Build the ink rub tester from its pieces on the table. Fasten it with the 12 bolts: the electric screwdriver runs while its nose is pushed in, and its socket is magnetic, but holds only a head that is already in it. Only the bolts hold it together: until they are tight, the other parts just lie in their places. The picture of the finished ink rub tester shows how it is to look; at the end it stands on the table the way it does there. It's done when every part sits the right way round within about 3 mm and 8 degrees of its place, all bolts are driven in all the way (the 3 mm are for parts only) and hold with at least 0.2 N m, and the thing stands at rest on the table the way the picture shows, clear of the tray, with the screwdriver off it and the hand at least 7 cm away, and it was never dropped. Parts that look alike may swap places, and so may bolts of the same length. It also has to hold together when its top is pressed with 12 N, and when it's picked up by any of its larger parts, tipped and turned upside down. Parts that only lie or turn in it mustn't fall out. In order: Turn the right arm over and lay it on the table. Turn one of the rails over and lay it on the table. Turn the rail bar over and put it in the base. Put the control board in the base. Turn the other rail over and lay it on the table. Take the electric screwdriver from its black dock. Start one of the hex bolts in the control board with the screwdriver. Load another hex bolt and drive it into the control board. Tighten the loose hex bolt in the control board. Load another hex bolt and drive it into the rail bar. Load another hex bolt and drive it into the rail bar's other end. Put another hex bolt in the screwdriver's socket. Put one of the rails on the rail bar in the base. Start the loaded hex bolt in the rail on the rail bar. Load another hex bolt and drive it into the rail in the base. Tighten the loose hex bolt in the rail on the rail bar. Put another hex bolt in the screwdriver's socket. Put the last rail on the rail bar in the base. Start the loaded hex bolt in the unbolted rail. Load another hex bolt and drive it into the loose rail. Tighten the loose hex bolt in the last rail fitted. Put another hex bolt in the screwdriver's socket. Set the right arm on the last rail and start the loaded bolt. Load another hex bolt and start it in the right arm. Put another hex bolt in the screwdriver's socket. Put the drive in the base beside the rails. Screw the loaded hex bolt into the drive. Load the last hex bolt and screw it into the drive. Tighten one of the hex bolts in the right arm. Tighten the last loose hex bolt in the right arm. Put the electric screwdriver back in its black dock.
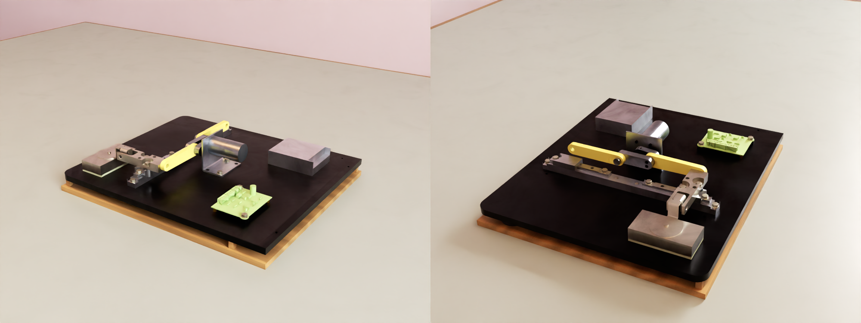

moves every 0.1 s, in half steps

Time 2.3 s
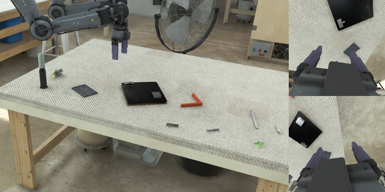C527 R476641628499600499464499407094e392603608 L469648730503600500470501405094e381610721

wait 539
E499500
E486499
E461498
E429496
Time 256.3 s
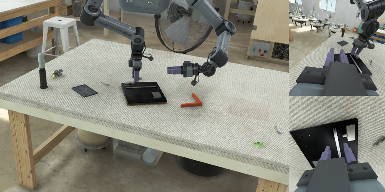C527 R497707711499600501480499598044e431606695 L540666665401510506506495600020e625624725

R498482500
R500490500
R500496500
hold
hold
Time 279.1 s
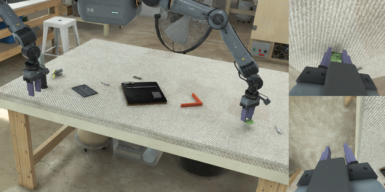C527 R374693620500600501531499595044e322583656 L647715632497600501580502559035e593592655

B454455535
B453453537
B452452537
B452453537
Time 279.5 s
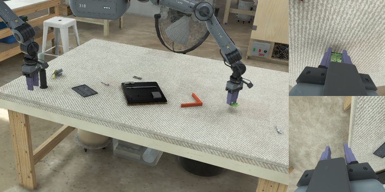C527 R367693636500600502521499598044e311583666 L637715679497600501573502568035e581592695

B453453537
B455455535
B458459532
B462462530
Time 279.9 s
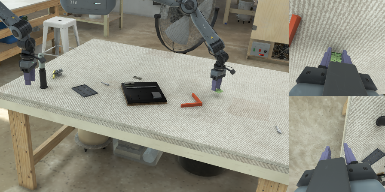C527 R358693650499600502510499599044e300583674 L622715722497600501565502576035e565592732

B466467527
B471472522
B477478517
B483484513
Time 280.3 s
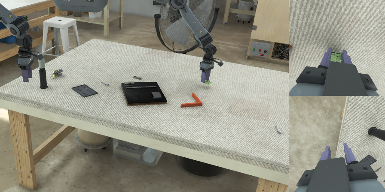C527 R351693659499600501503499600044e292583678 L610715750497600500560502580035e552592755

R502500496 B490491508
B496496503
hold
hold
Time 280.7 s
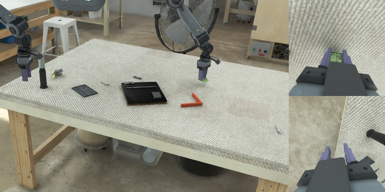C527 R350693660499600501501499600044e290583679 L607715754497600500559502581035e549592759

hold
hold
hold
hold
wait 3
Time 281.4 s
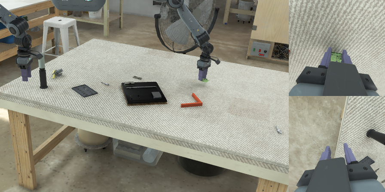C527 R350693660499600501501499600044e290583679 L607715754497600500559502581035e550592759

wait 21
L496500498
L487498493500502500500
L472496483498506502500
L451496469498508502500
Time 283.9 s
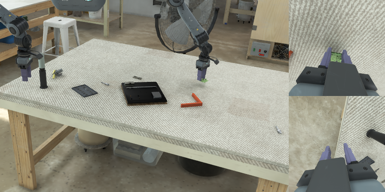C527 R350693660499600501501499600044e290583679 L604715752496600500561503580035e550589760

L432492459498512502500
L420486452498514504500
L417482446497514506500
L415484445497516506500
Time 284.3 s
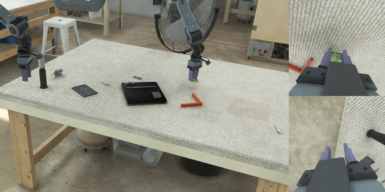C527 R350693660499600501501499600044e290583679 L588712742494600498568505573035e551579762

L413488443496516504500
L411488441496516504500
L411488441498516504500
L413490443498516504500
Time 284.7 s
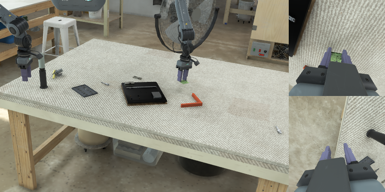C527 R350693660499600501501499600044e290583679 L569709729492600497576508564035e551574763

L413490445495516506500
L411488447495514506500
L411486447498514504500
L411490447498516502500
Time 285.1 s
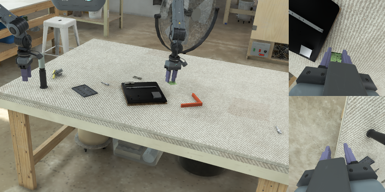C527 R350693660499600501501499600044e290583679 L549707717488599495583512555035e551575762

L411494447498516502500
L409498447498516500500
L411500447500516498500
L413504449502514496500
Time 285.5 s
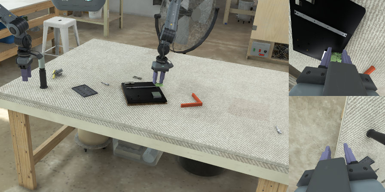C527 R350693660499600501501499600044e290583679 L530706705488599496589513544035e551583757

L415506449503514494500
L412504451503516492500e485560444
L413502449505516490500
L415504447505514490500
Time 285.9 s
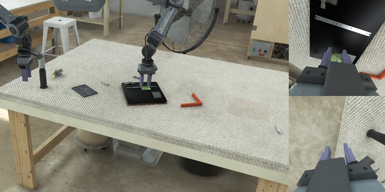C527 R350693660499600501501499600044e290583679 L511707694493600499594506533035e548596745

L424512454505512492500
L447522469503510494500
L470528483500506496500
L490530495
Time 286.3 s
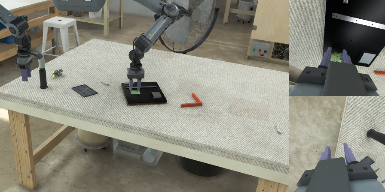C527 R350693660499600501501499600044e290583679 L498711686498600502596501526035e541608734

L500524502
L502512502
hold
hold
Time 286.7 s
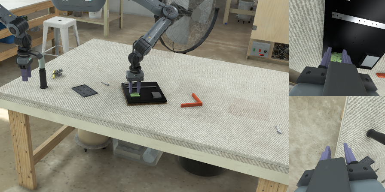C527 R350693660499600501501499600044e290583679 L498714686498600502596501526035e540609733

hold
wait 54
L500506500
L500512500
L500512502
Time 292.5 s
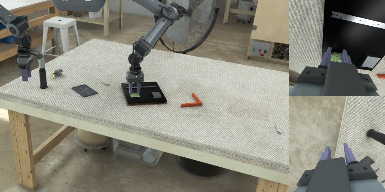C527 R350693660499600501501499600044e290583679 L498715686498600502596501527035e540610733

L500510502
hold
hold
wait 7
L502502500
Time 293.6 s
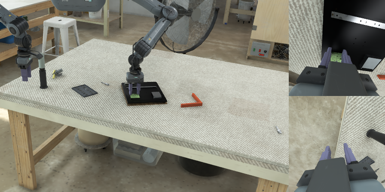C527 R350693660499600501501499600044e290583679 L498716686498600502596502526035e540610733

hold
L502504500
hold
L500502500
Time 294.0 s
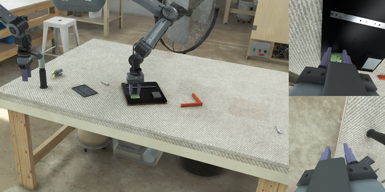C527 R350693660499600501501499600044e290583679 L499717686498600502596502526035e540610733

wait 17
L500500500500502500515
L500500500500502500508
L500500500500500500500
hold
hold
